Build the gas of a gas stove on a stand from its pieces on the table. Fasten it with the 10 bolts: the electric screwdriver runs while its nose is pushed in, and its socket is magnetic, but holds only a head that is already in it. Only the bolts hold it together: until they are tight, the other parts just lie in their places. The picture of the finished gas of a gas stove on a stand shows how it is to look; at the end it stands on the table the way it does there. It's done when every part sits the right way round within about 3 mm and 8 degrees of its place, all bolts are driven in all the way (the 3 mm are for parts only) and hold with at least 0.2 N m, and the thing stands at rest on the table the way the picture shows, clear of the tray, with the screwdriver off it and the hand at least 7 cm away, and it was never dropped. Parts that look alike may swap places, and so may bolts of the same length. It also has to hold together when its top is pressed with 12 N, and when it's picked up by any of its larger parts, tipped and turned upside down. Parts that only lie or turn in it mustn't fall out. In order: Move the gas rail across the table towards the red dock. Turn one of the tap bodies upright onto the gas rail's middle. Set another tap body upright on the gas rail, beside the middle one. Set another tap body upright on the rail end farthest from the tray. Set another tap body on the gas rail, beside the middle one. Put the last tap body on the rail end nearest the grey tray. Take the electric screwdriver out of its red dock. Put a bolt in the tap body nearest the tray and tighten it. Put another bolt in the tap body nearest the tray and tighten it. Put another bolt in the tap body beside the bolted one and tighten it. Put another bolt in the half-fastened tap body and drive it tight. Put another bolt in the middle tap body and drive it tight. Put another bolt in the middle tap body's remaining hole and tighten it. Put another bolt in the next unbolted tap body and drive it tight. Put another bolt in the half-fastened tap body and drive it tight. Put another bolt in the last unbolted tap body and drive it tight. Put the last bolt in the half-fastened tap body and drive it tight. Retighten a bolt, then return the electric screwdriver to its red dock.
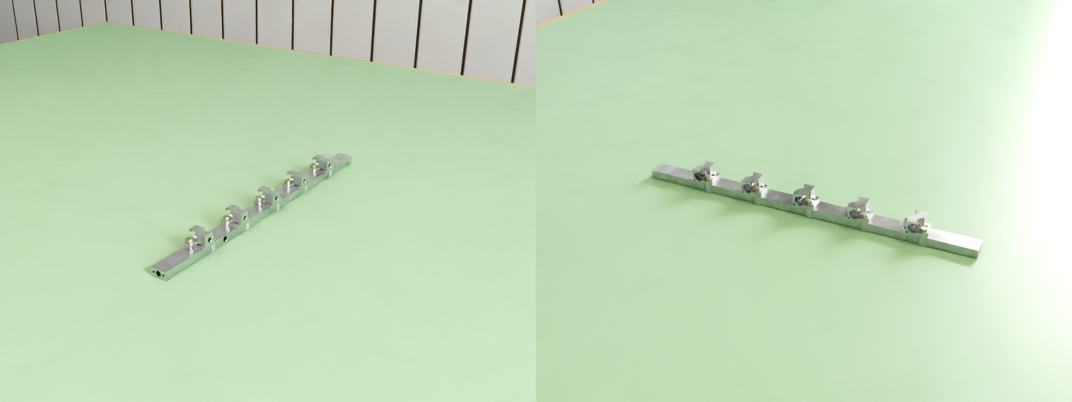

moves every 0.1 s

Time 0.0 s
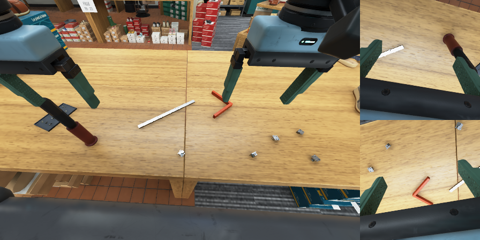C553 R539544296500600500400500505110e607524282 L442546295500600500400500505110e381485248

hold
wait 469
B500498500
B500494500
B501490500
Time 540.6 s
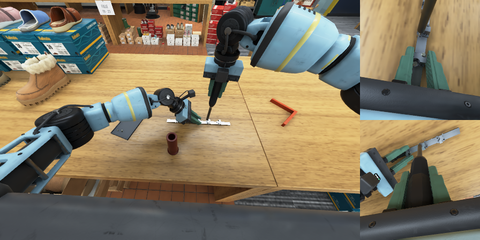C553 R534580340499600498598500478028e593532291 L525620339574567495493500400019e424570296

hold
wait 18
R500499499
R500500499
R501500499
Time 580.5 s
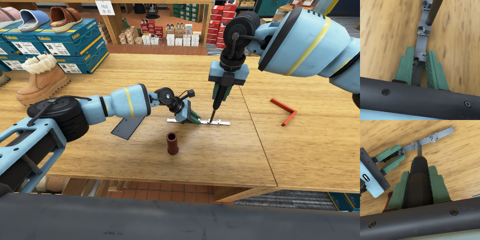C553 R538582338499600498598501478028e598532289 L525620340574567495493501400019e424563299

hold
R500505500
R500505500
R500506500
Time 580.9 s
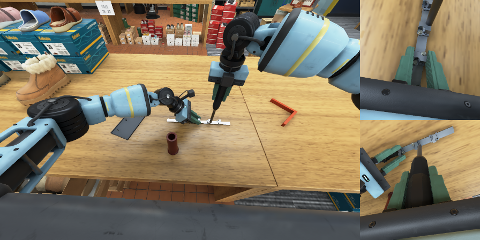C553 R538582338499600498598500478027e598532289 L525620340574567496493501400019e424563299

hold
hold
R501506500
hold
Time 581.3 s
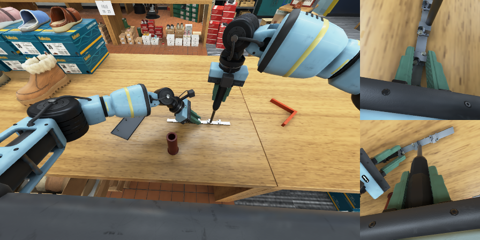C553 R538582338499600498598500478028e598532289 L525620340574567496493501400019e424563299

R500506500
hold
R500506500
hold
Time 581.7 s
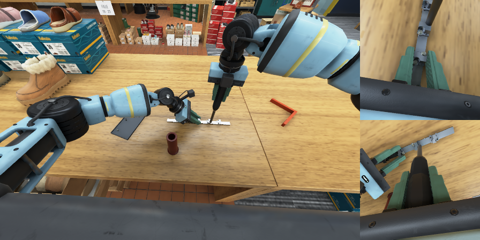C553 R538583338499600498598500478028e597532289 L525620340574567496493501400019e424563299

R500507499
hold
R500506500
hold
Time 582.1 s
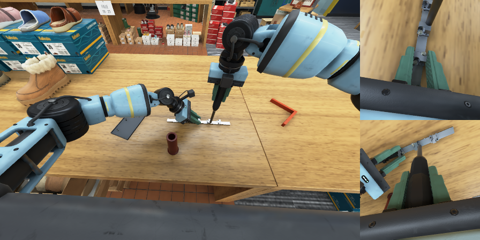C553 R538583338500600498598500478028e598532289 L525620340574567496493501400019e424563299

R500506500
hold
R500507500
hold
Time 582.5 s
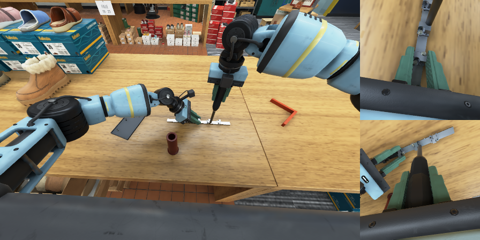C553 R538583338499600498598500478028e597532289 L525620340574567496493501400019e424563299

hold
hold
hold
hold
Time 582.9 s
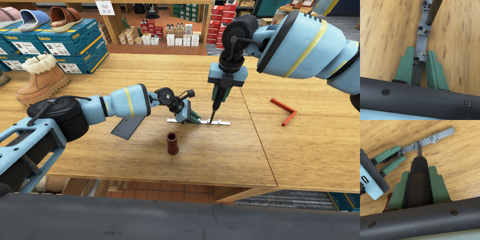C553 R538583338499600498598500478028e597533289 L525620340574567496493501400019e424563299

hold
hold
R500506499
hold
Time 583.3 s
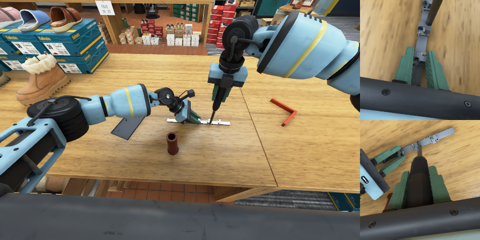C553 R538583338499600498598500478028e598533289 L525620340574567496493501400019e424563299

R500507499
hold
hold
hold
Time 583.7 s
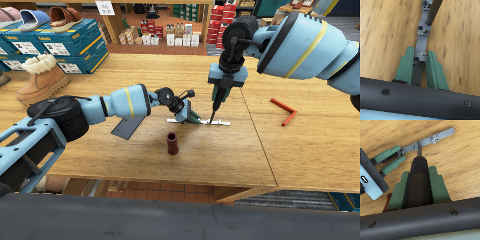C553 R538583337499600498598500478028e598533289 L525620340574567496493501400019e424563299

hold
hold
hold
Re498539502
hold
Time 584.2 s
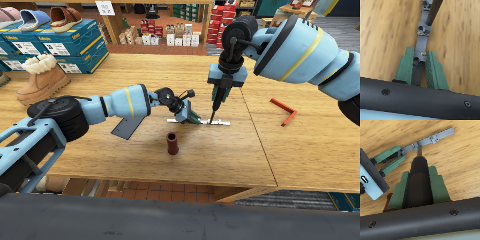C553 R538583337500600499598500478028e597538290 L525620340574567496493501400019e424563299

hold
R501506500
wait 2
R500507500
R500505500
R500501499
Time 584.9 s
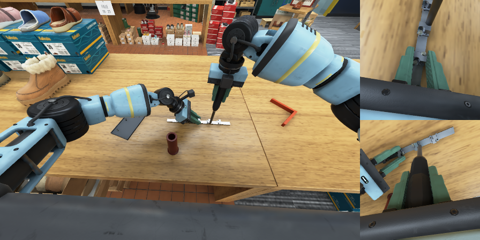C553 R538583338499600498598500478028e597542290 L525620340574567496493501400019e424563299

R500495499
R500491499
R500486500
R500477500e500482500
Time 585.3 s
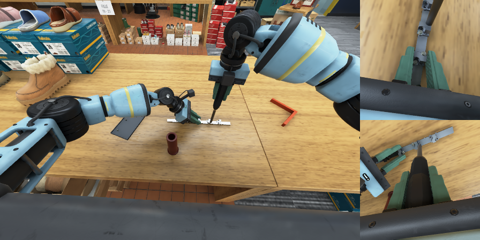C553 R538580337499600498598501478028e597540290 L525620339574567495493500400019e424563299

R500471499e500474499
R501463499e499467497
R504459501
R513464503e504472494
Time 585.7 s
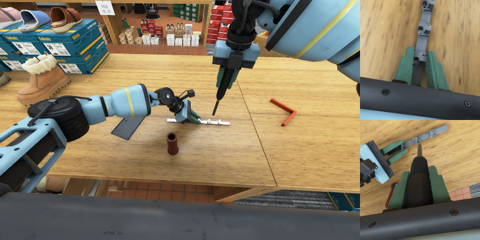C553 R539565337499600498598501478028e596528289 L525621340574567495493500400019e424564299

R521475504e508476491 L500502499500500500515e499502501
R520483504 L501500500500500500513
R514493502 L499499498
R506492502501500500500 L496485502501500501500
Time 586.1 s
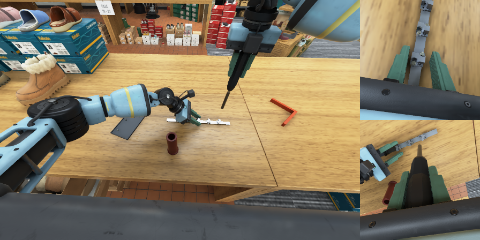C553 R546557339499600497598501478028e599521286 L525620339574567495493500400032e423563299

L491481500502502503497
L483472500505505507500
L472471498507507510500
L459479496508508512500
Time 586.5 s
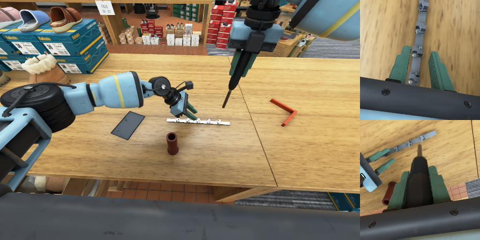C553 R547557339499600498598501478028e599521286 L517609339567574496487506401029e417552300

L450490493508509512495
L447497493507509512500
L446500494506509511500
L446501493505509511500e470484488
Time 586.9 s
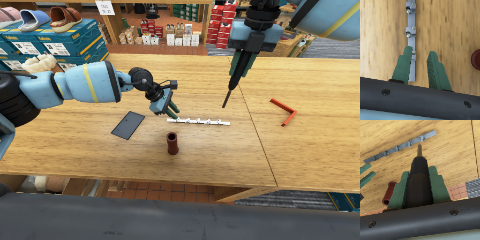C553 R547557339499600498598501478028e599521286 L495606337553585497472514405024e403544296

L446501492505509512496
R500499500 L446502492505509512500
L445502493505510511500
L445503492504510511500
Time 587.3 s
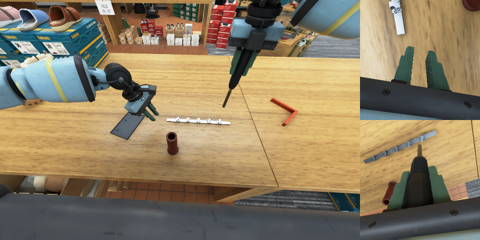C553 R547556339499600498598501478028e599520286 L471606333537593498457515411020e390538289

L446502492503510512495e477490482
L446502492503510512500
L445503492503510512500
L445505492503510512500
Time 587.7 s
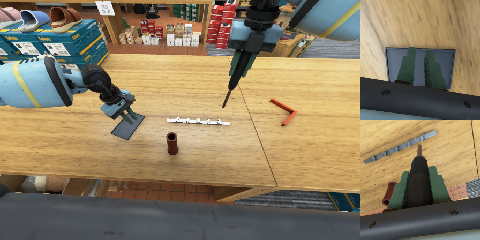C553 R547557339499600498598501478028e599521286 L447608330520598499442511419015e380536280

L449507495502511512495e484496484
Re500498500 L459517496501511512500
L471523499501509511500e499504499
L486522501501506507500
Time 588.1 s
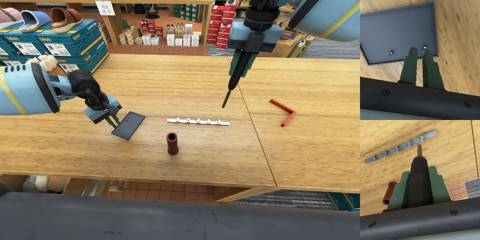C553 R547557339499600499598501478028e599521286 L429614329503600500429503430010e376536276

L495520498500503504500
L500506501
hold
hold
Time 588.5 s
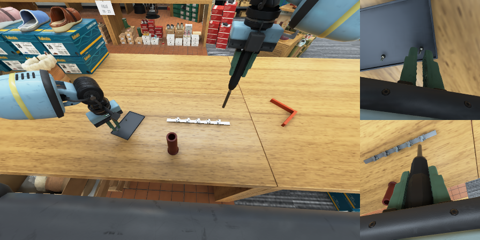C553 R547557339499600498598501478028e599521286 L427619328500600500427500432010e376538277

hold
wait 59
L501502499
L501507498500502500500
L501510497500503500500
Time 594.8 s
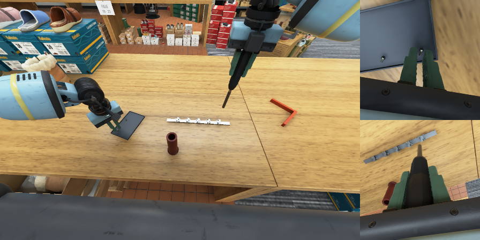C553 R547557339499600498598501478028e599521286 L428620328500600500426500432010e376538277

L500509498
L500506499
hold
hold
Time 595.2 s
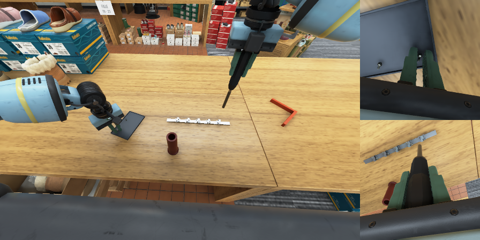C553 R547557339499600498598501478028e599521286 L428623327500600500425500434010e376539277

L500500500500500500490
hold
hold
hold
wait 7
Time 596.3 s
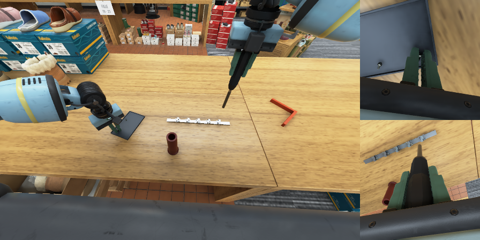C553 R547557339499600498598501478028e599521286 L428623327500600500425500434006e376539277

L500498500
L501494500
L503492500
L506496500
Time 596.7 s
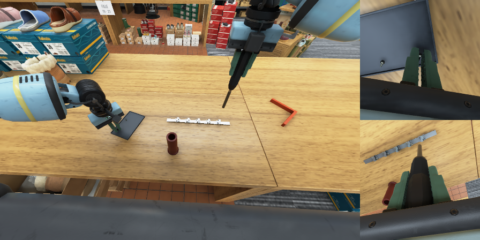C553 R547557339499600498598501478028e599521286 L429621327500600500425500433006e376539277

L507502501
L504506501
L500506500500500500514
L499503500500500500506
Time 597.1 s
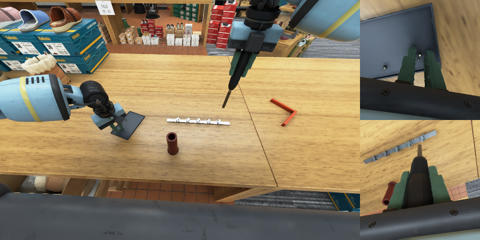C553 R547557339499600498598501478028e599521286 L430623327500600500425500434020e378539278

L500501500
hold
hold
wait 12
L500495500
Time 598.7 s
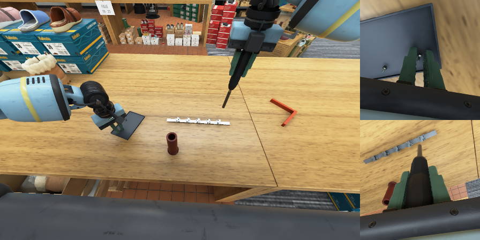C553 R547557339499600498598501478028e599521286 L430623328500600500425500434012e378539278

L500489500500500500497
L498488503500500500506
L494492507
L494497506
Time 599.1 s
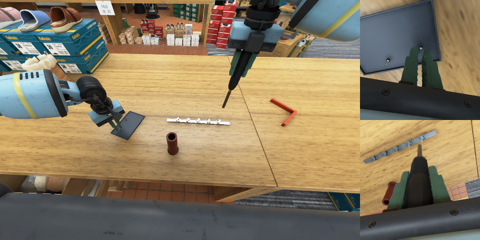C553 R547557339499600498598501478028e599521286 L429618329500600500425500434008e377538278

L497499503
hold
hold
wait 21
L500501500
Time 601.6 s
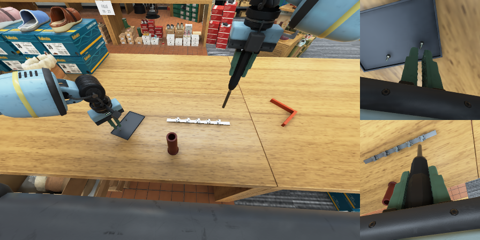C553 R547557339499600498598501478028e599521286 L428618330500600500425500433008e377538278

L499506500500499500500
L499511500e502501502
L499511500500499500500
L500508500
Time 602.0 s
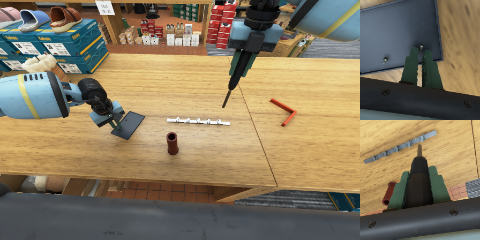C553 R547557339499600498598501478028e599521286 L428622330500600500426500433008e378539279

hold
L500501500
L500500500500500500492
hold
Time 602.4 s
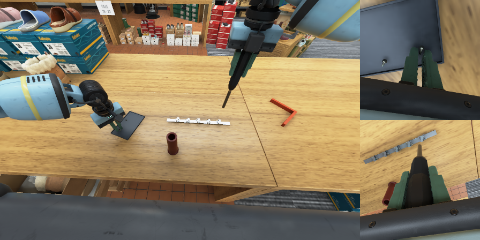C553 R547557339499600498598501478028e599521286 L428623330500600500426500432006e378539279

hold
hold
hold
hold
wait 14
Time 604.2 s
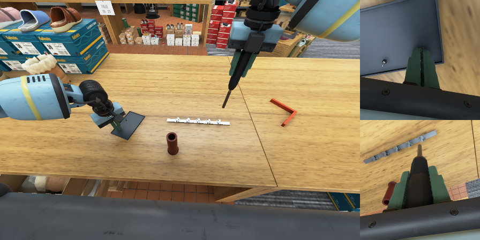C553 R547557339499600498598501478028e599521286 L428623330500600500426500432002e378539279

L500497500
L500489500500500499500
L502478500500498496500
L508467500498495490500
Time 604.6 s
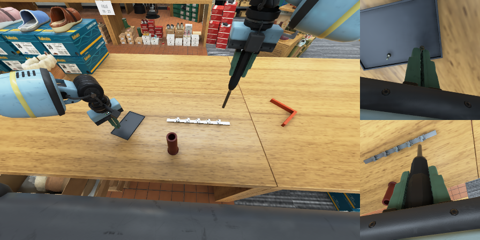C553 R547557339499600498598501478028e599521286 L429616330504600500428503431002e377538277

L517464500496493485500
L533472503495492482500
L547485505495492481500e509502510
L553494506494492482500
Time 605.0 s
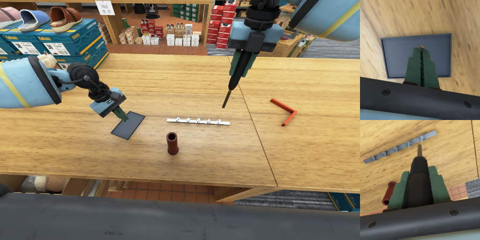C553 R547557339499600498598501478028e599521286 L445606331531595495439515422002e377536277

L554496506494492483500
L554499506494493483500
L553501507494493484500e519514516
L552500507494493484500
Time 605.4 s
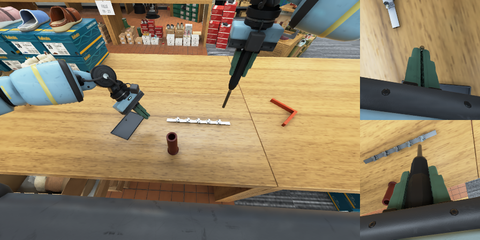C553 R547556339499600498598501478028e599521286 L468605334554584490453520414002e385542285

L552499507494494484500
L553499507493494484500
L553499508492494484500e527520514
L553499507492494484500
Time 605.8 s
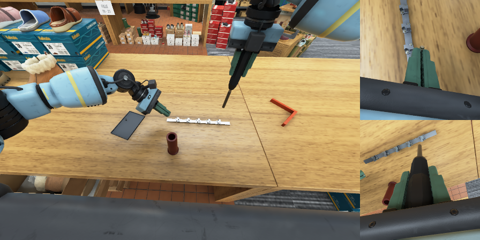C553 R547557339499600498598501478028e599521286 L492605338573567487466520408002e396551291

L552499506492495485500
L552499506492495485500
L552498506491495484500
L551498506491496484500
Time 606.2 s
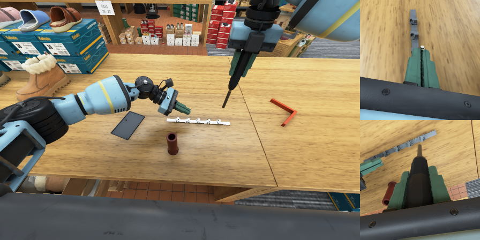C553 R547557339499600498598501478028e599521286 L514604340587547485476514404002e410562295

L550497506491497485500
L551497503491497485500
L551497500491497485500e544522499
L547497497491498486500
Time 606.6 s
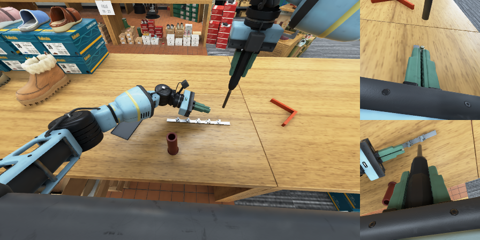C553 R547557339499600498598501478028e599521286 L534603341595526483481506402002e429573296

L540497495492498488500
L529498495495499493500
L517499497498499497500
L507499499
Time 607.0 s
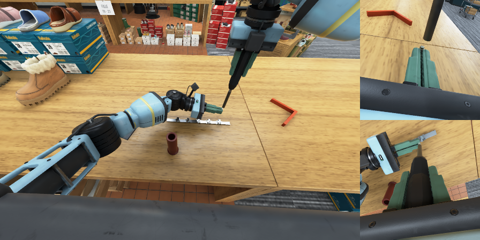C553 R547556339499600498598501478028e599521286 L548602339598513484483500401002e442578294

hold
L500500500
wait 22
R500501501
R502503502e501498499
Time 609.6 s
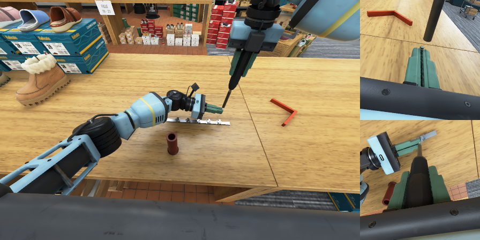C553 R547557339499600498598501478028e599521286 L548602340598513484484500401002e442578294

R502505502
R501505501
R500506501
R500505500
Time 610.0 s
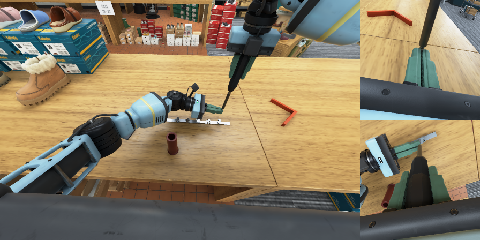C553 R548560340499600498598501478028e600522286 L548602340598513484484500401002e442578294

R500504500
R500505500
R500506500 L500497500500500498500
R500505500 L500496499500500497500
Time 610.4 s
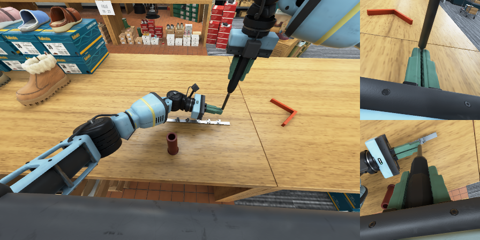C553 R548561340499600498598501478028e600523286 L548603340598514484484500401002e442578294

L501496499499500495500
L501496499499500494500
R500504500 L502497499499501494500
R501504500 L501497499499500495500
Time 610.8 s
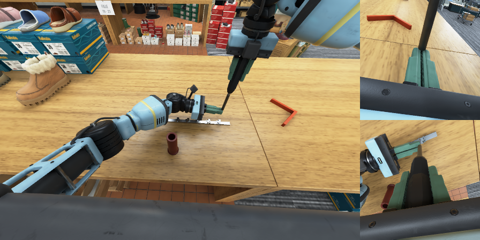C553 R548561340499600498598501478028e600523286 L548602339598507483483500401001e444580292

L500497499500500496500
hold
hold
hold
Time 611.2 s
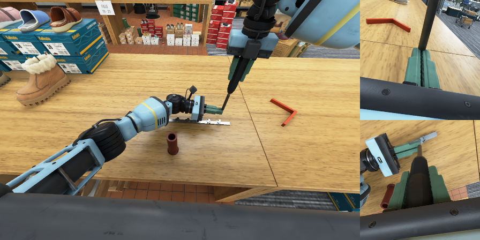C553 R548561340498600497598501478028e600523286 L548602339598504483483500401002e445581292

R500501500
R500499500
R500498501
R500498501
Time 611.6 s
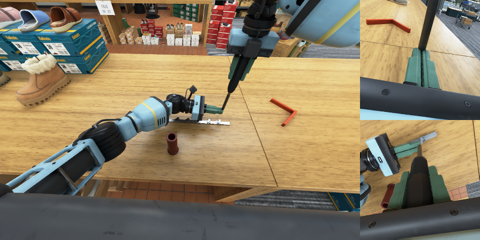C553 R548561340499600497598501478028e600522286 L548602339599504483483500401001e445581292

L500500500
hold
hold
hold
hold
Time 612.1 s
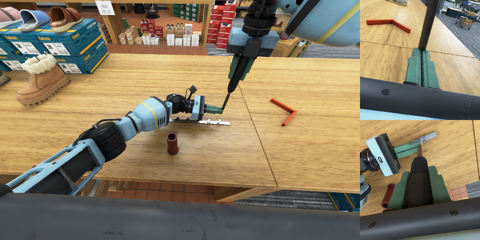C553 R548560340499600497598501478028e600522286 L548602339599504483483500401001e445581292

hold
hold
hold
hold
hold
hold
hold
R500499500
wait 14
